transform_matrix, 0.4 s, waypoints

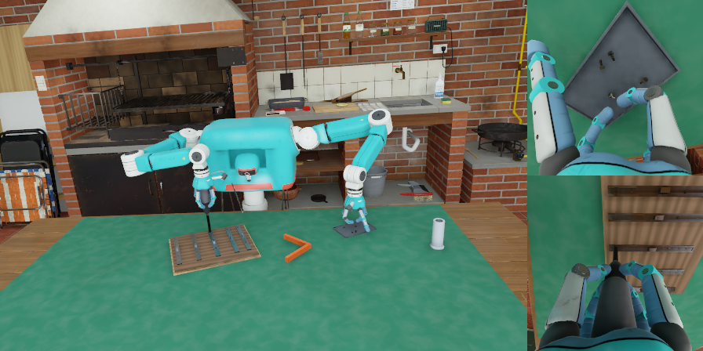R 360 -135 907, -1 0 -100, 93 -36 -1, 22, tips 0 -17 123, 17 0 123, 0 19 122, -18 0 123. L 286 463 779, 0 0 -100, 45 -89 0, 12, tips 0 13 111, 96 0 109, 0 -13 111, -92 0 112. Base. Camera 1813 335 1543, -93 -14 -33, -13 99 -7
right matrix: 0.364 0.931 -0.014 0.360 0.931 -0.364 -0.003 -0.135 -0.008 -0.012 -1.000 0.907; gripper: 0.022; thumb: 0.000 -0.017 0.123; index: 0.017 0.000 0.123; middle: 0.000 0.019 0.122; ring: -0.018 0.000 0.123
left matrix: 0.891 0.455 -0.004 0.286 0.455 -0.891 0.000 0.463 -0.003 -0.002 -1.000 0.779; gripper: 0.012; thumb: 0.000 0.013 0.111; index: 0.096 0.000 0.109; middle: 0.000 -0.013 0.111; ring: -0.092 0.000 0.112
base: 0.000 0.000 0.000

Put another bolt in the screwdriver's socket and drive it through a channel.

right matrix: 0.365 0.931 -0.017 0.359 0.931 -0.365 -0.006 -0.135 -0.012 -0.014 -1.000 0.902; gripper: 0.008; thumb: 0.001 0.004 0.111; index: -0.013 -0.003 0.103; middle: 0.006 -0.010 0.104; ring: 0.009 -0.002 0.106
left matrix: 0.891 0.455 -0.004 0.286 0.455 -0.891 0.000 0.463 -0.004 -0.002 -1.000 0.779; thumb: 0.000 0.012 0.111; index: 0.097 0.000 0.108; ring: -0.096 0.000 0.108
